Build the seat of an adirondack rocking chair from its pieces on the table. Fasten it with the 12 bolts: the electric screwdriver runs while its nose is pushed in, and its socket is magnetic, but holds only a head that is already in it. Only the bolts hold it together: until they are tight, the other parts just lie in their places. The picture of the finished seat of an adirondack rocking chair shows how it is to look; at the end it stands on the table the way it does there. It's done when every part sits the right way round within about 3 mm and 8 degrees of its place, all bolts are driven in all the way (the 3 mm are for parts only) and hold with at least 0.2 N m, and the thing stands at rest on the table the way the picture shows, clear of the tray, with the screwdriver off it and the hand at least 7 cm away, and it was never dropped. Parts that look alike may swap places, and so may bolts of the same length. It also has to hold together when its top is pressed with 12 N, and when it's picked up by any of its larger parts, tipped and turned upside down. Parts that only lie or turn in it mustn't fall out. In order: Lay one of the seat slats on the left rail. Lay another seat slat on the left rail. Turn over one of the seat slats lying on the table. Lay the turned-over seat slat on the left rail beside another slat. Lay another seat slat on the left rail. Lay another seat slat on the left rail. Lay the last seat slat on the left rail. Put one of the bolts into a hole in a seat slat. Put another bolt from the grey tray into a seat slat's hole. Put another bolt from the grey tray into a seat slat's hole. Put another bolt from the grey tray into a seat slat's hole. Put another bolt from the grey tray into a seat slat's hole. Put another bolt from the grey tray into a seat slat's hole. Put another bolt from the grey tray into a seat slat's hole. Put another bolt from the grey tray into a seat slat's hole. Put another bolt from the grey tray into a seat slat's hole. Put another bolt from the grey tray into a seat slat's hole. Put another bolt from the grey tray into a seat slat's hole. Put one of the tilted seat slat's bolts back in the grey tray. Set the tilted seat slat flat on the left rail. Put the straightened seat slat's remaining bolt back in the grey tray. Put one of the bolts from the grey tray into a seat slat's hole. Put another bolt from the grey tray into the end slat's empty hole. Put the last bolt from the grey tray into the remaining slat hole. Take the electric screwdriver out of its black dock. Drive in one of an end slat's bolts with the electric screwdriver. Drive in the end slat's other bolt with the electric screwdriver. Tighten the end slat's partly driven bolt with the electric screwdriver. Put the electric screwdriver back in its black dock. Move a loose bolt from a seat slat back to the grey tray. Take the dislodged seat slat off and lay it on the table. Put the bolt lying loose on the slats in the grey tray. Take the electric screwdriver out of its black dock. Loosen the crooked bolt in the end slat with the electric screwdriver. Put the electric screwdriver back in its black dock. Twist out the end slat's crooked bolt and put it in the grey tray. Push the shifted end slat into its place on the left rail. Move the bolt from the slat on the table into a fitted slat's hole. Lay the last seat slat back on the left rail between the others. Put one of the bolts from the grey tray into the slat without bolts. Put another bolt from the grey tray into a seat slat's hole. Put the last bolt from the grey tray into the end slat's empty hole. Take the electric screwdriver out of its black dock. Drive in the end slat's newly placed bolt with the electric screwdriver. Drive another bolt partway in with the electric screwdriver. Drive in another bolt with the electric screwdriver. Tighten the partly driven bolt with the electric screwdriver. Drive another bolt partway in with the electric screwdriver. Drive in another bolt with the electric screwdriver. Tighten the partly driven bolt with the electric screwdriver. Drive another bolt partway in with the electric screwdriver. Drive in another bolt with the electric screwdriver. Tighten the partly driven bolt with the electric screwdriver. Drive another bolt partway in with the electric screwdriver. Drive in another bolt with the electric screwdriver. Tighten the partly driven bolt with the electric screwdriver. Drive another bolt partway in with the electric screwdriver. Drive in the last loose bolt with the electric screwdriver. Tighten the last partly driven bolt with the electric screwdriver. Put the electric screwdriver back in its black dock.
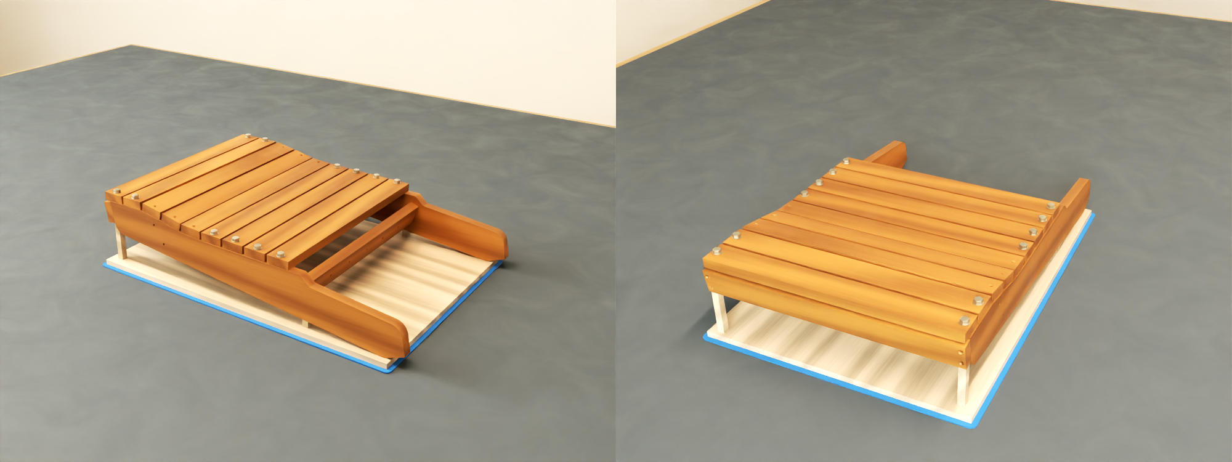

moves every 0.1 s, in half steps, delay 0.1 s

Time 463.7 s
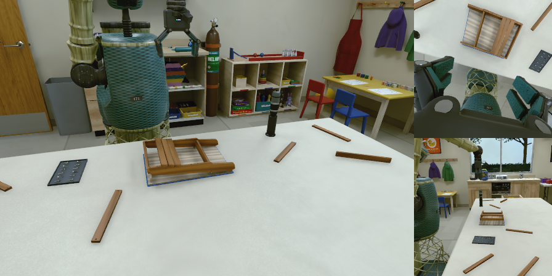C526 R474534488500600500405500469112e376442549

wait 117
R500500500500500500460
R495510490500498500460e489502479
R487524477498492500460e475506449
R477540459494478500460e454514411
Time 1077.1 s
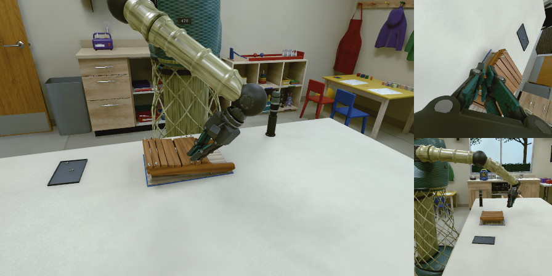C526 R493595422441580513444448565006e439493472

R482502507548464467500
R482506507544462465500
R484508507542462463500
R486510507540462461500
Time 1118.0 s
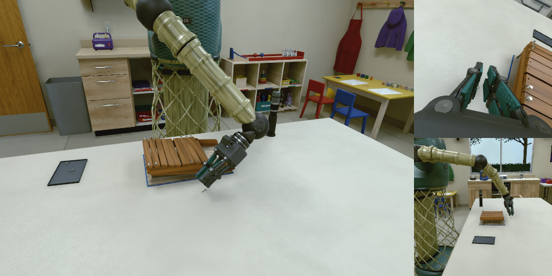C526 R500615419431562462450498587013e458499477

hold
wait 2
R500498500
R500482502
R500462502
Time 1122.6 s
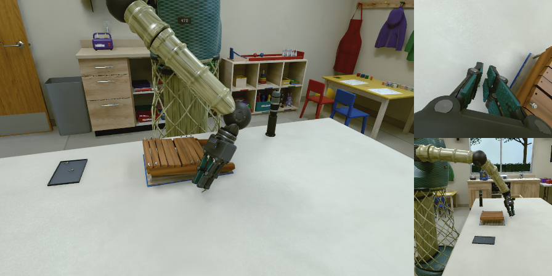C526 R498617417455582465436498577012e438492471

R506508506478500525500
R506506506479500523500
R506506506483500519500
R504508504491500511500
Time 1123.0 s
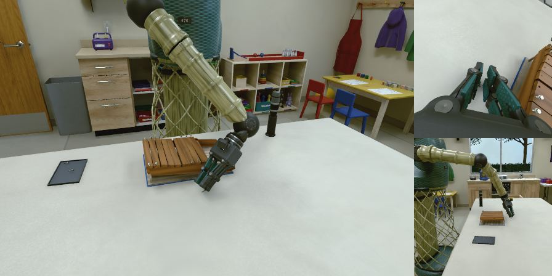C526 R500619418441565452435498576012e452497475

R502508502
R498504498
R498504500
hold
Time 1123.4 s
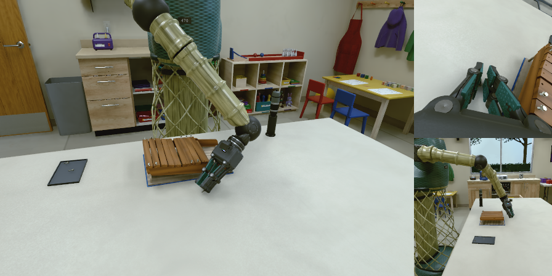C526 R500620419439562450435498576012e455499477

R500504500500500500488
hold
hold
hold
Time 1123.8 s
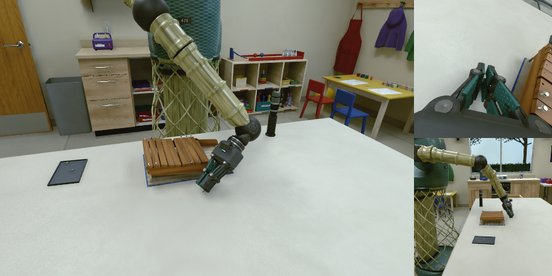C526 R500620418439562450435498576006e456499477

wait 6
R500502502
R500488502
R500468502
R500438500
R498420500
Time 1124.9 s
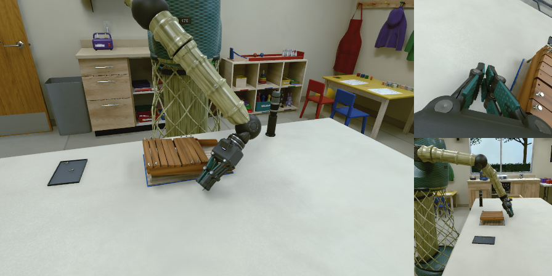C526 R500617419439562450435498576006e455496476

R498416498
R496424500504500502500
R494444502518496503500
R490468503536492504500
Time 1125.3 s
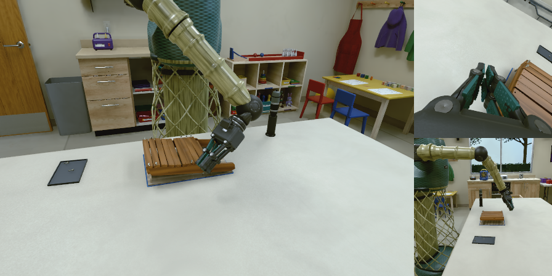C526 R500600419440562450435497576006e451482473

R486484505548486503500
R484490505556482501500
R482492507558480496500
R482496507556478495500
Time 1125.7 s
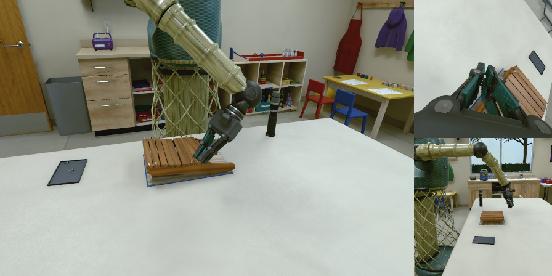C526 R498596420442573464429476567006e442477471

R483498509554476493500
R483500509553474489500
R480502507553474485500
R480504507553474483500
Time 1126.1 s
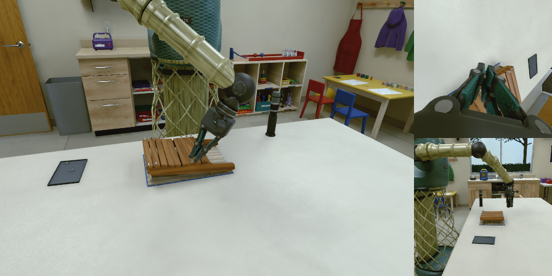C526 R494595422451587490417457535006e431478470

R483506509551474481500
R485508509549472479500
R486512507545472475500
R488512507544472471500
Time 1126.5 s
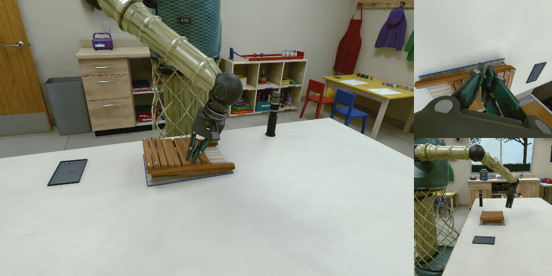C526 R490596424463592516407462501006e421485469

R488516507542472469500
R490518507540472467500
R494522504534476470500
R496528504528480472500
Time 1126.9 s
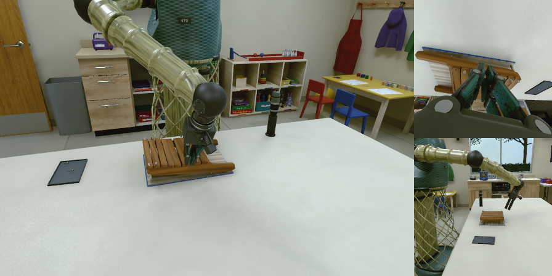C526 R488599425478590538404488473006e415496470

R498534504517488483500
R500534502
R502522500
hold
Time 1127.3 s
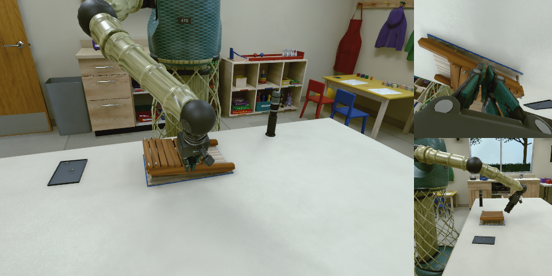C526 R487606426486586549407506463006e416505472

hold
hold
hold
hold
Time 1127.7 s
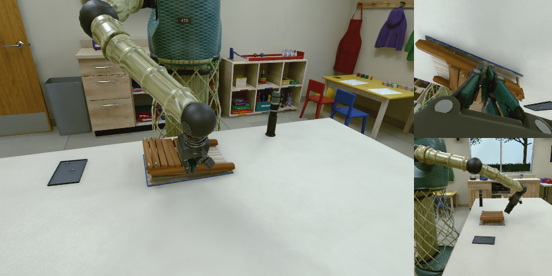C526 R487607425486586549407505463006e416506472

hold
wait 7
R500502502
R498502508
R497502514
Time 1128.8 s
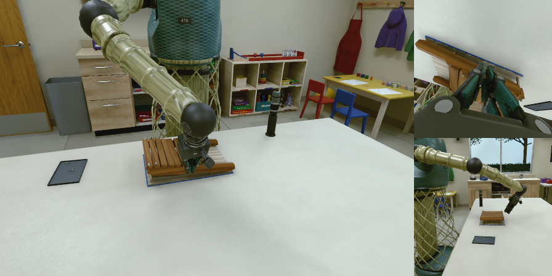C526 R487607425485586549407505463006e416506472

R495502514
R497502514
R499502510
R498502508
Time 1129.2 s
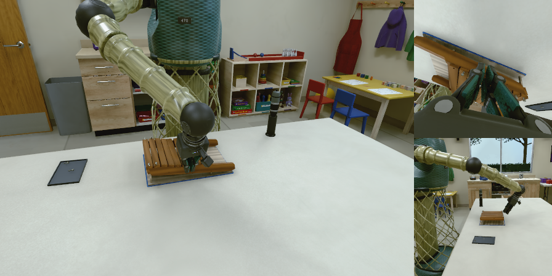C526 R486608428485586549407505463006e413505472

hold
R500502502
hold
hold
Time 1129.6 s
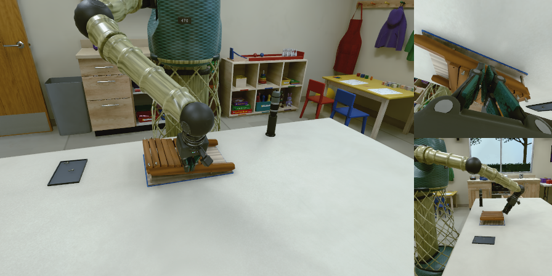C526 R486608429485586549407505463006e412505472

hold
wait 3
R498500500
R498502500
hold
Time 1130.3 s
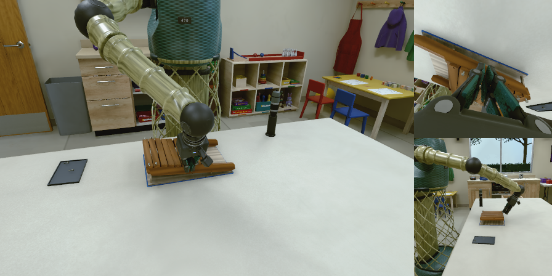C526 R486608429485586549407505463006e412506472

R500502502
R500504500
R500504500
R500500500
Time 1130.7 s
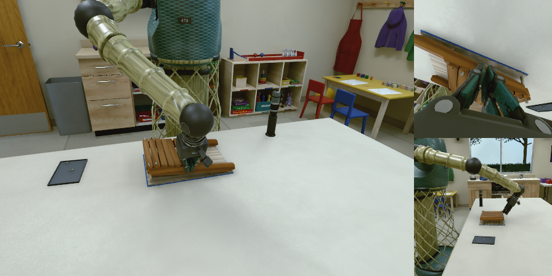C526 R486609430485586549407505463006e412506472

hold
hold
hold
hold
hold
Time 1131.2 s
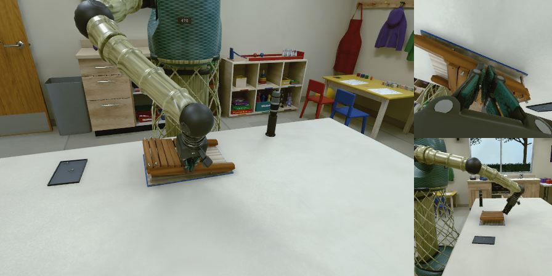C526 R486609429485586549407505463006e412506472

hold
R502502502
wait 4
R500502504
hold
hold
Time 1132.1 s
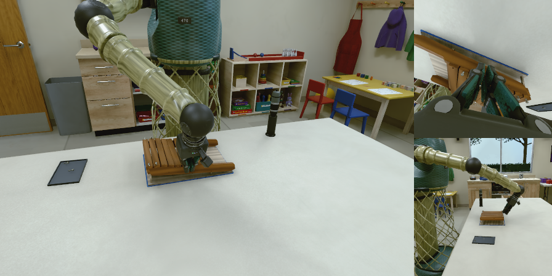C526 R486609430485586549407505463006e412506472

R500500500
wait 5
R500502500
R500502502
hold
hold
R498502500
hold
R498502502
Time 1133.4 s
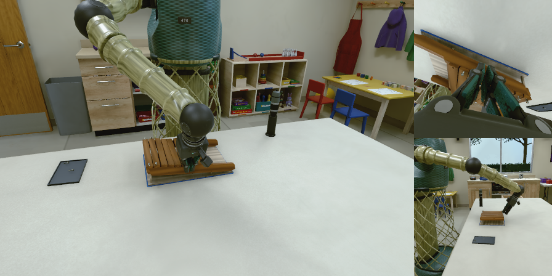C526 R486609430485586549407505463006e412506472

R498502502
R498502500
R498502498
R500502496
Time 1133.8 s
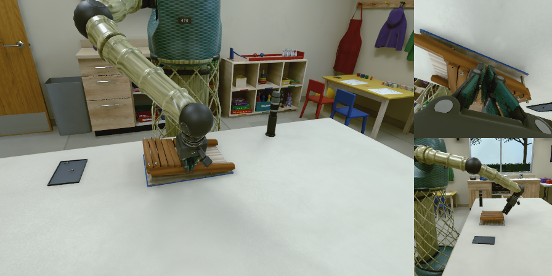C526 R485609430486586549407505463006e412506472

R502502496
hold
R504502500
hold
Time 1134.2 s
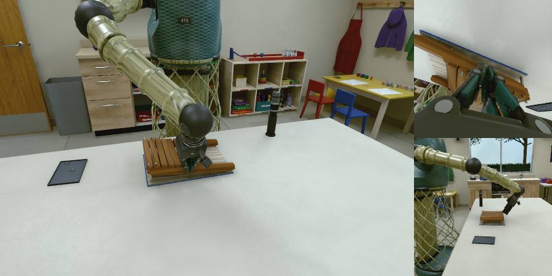C526 R485609429485586549407505463006e412506472

R504502502
R504502504
hold
R502502504
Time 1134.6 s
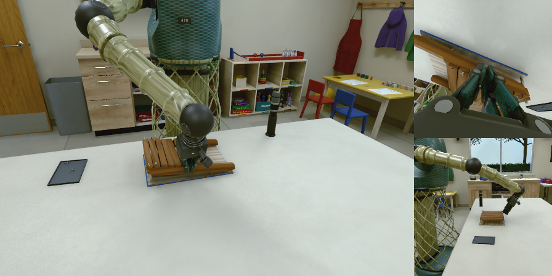C526 R486609429485586549407505463006e413506472

R500502506
R498502504
hold
R498504500
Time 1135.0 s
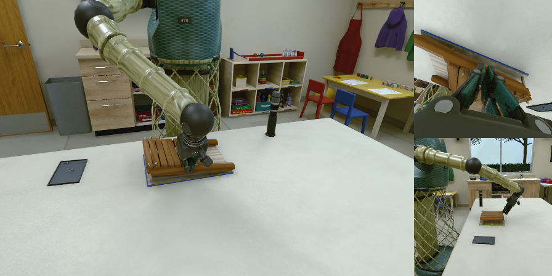C526 R486609430485586549407505463006e412506472

R498504498
hold
R500506500
R498508498
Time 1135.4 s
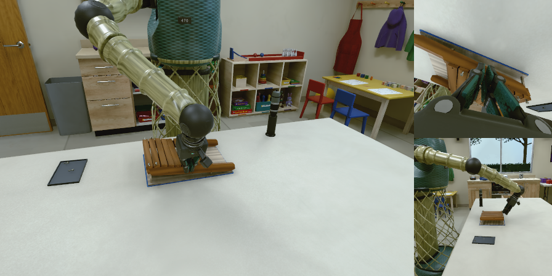C526 R485609430485586549407505463006e412506472

R502500500500500500500
hold
hold
hold
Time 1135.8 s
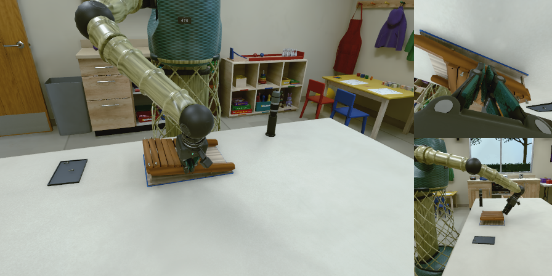C526 R486609430485586549407505463006e412506472

hold
hold
hold
R500496502
R500480502
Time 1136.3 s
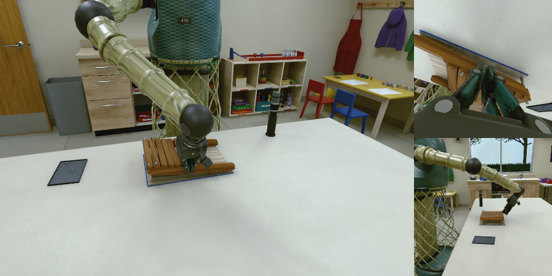C526 R486609430485586549407505463006e412506472

R502462500498500500500
R502454498494504504500
R504458498487508513500
R506466496477516523500
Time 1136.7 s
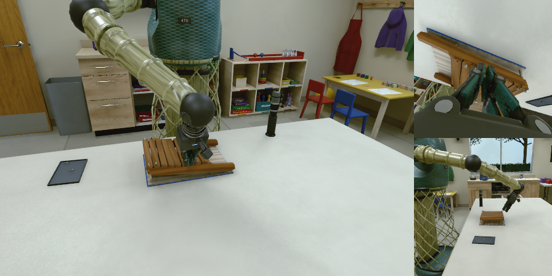C526 R486601429484587546406502465006e410501471

R508474496468522530500
R510480493462526532500
R511482491460528531500
R511482491458528527500
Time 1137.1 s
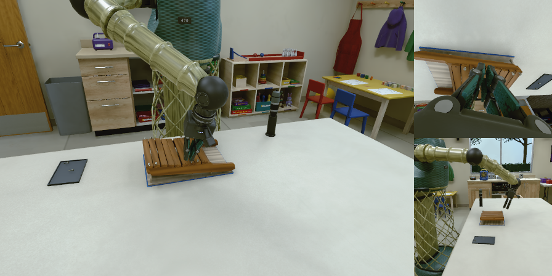C526 R488596428471591528405475485006e413490469

R513482491455526525500
R513484489455526523500
R515486489453528521500
R515486489453526517500
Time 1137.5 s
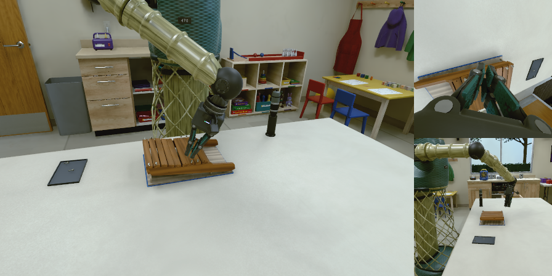C526 R490593426459591508410459511006e420480469

R517486489451526515500
R517488487449526511500
R519490489448524509500
R519492489448522507500
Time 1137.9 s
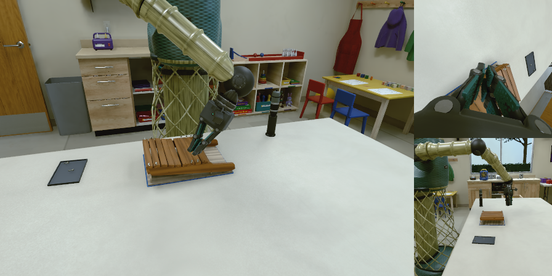C526 R493591423449585485420459544006e431474470

R519492487446520505500
R519494487444520501500
R519500489448518499500
R519512491456512499500
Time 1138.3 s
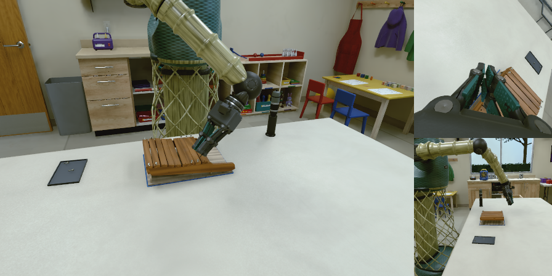C526 R498589420441570460432483571006e443471472

R516528493468508498500
R508554496484504499500
R500574498
R498586500
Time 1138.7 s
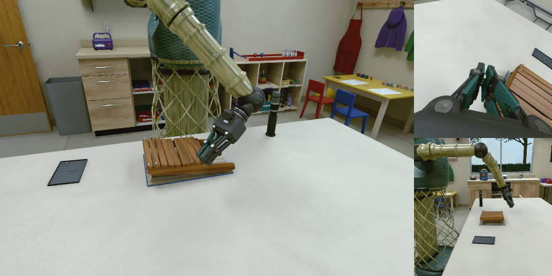C526 R500597419439562451436498577006e451477474

R500582502
R500566504
R502544502
R502520500
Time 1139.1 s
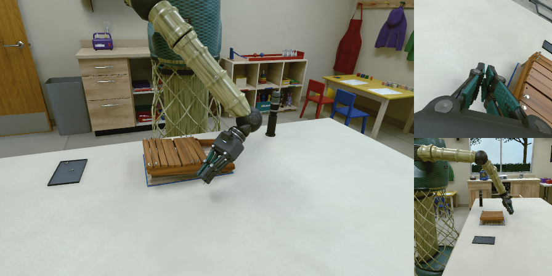C526 R500613419439562450435498576006e455491475

R500506502
hold
hold
hold
R500502500
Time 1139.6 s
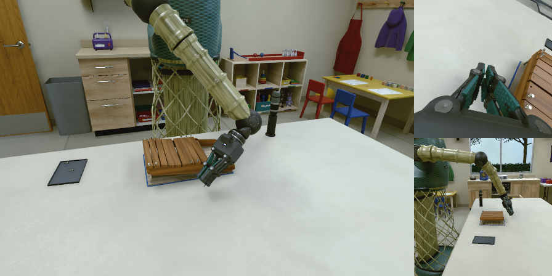C526 R500615419439562450435498576006e456493476

R498506500
R498510500
R500512500498500500500
R502512500
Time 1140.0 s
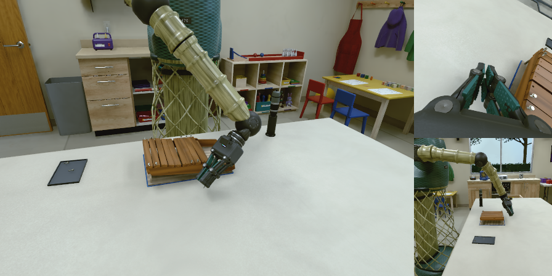C526 R500616419439562450435498576006e456494476

R502510500
R502510500
R502512500
R502512500
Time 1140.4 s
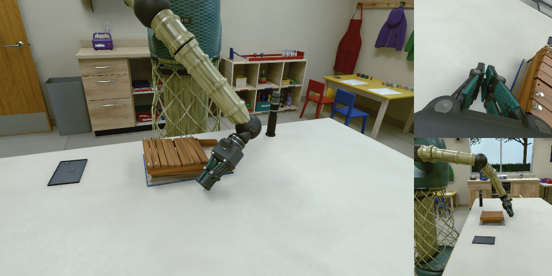C526 R500618419439562450435498576006e457496477

R500508500
hold
hold
hold
hold
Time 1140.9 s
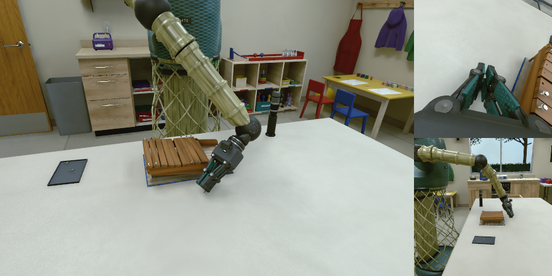C526 R500620419439562450435498576006e457498477

R500500500500500500514
R500500500500500500508
hold
hold
hold
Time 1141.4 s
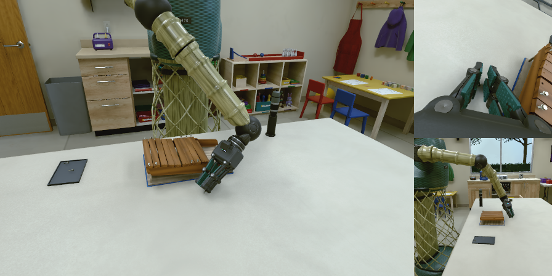C526 R500620419439562450435498576014e457498477

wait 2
R500492500
R500482500
R500474500
R500474502
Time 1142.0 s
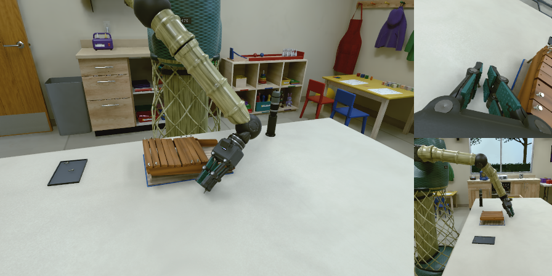C526 R500618418439562450435498576014e457496477

R500482502
R500492500
hold
hold
hold
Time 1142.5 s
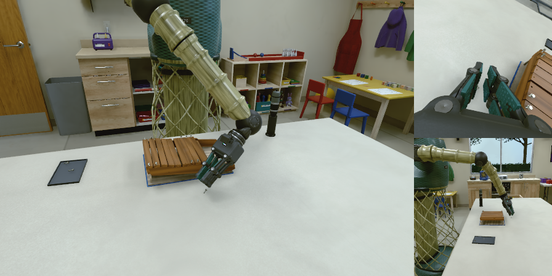C526 R500615419439562450435498576014e456493476

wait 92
R500496500
R500482500
R500462500
R500440500
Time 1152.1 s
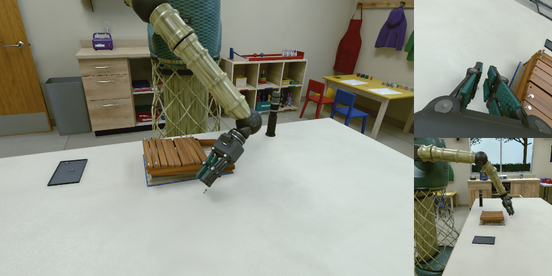C526 R500614419439562450435498576014e456492476

R500428500e479446489
R500434500502500498500
R498448500506500498500
R500462496515496491500
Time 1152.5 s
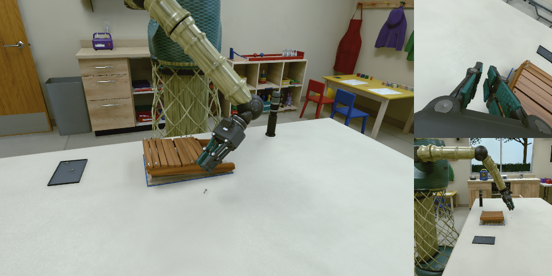C526 R500600419440562450435499576014e452481474

R500478498525492486503
R498484496529490482500
R496486494529490480500
R496490492529490480500
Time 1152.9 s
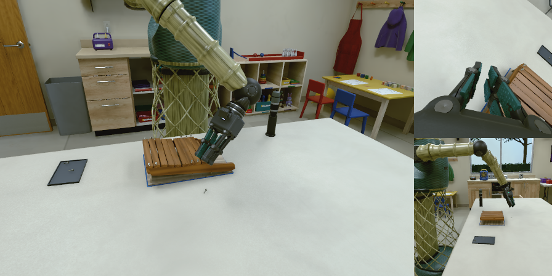C526 R500594418449574457431493572017e442474471

R495494488529488478500
R493502488529486478500
R493508490527486478500
R496514492527486476500
